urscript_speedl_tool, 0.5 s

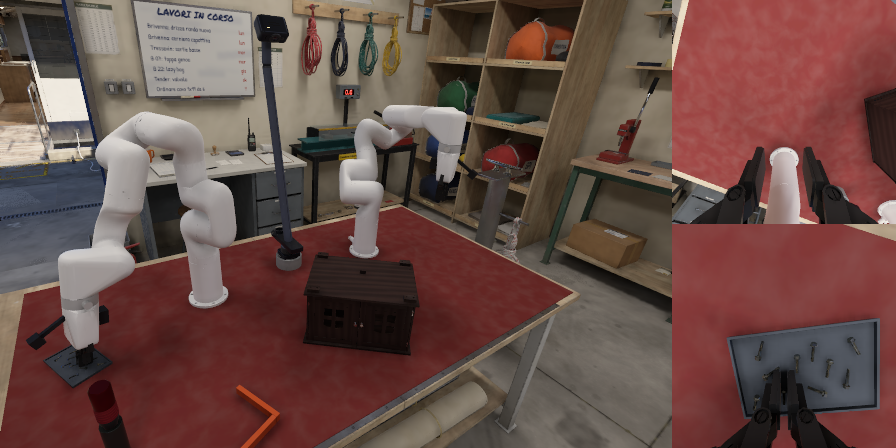R -611 731 699, -7 98 -16, -77 5 63, 6. L 408 432 1243, 0 100 0, -44 0 -90, 40. Camera 762, 2 42 91, 100 -5 0

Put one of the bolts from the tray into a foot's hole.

speedl(in_tool([-0.001, -0.041, -0.055, -0.03, -0.06, -0.16]), a=5) # right
rq_move(254) # right
speedl(in_tool([0.000, 0.000, 0.000, 0.00, 0.00, 0.00]), a=5) # left
rq_move(142) # left
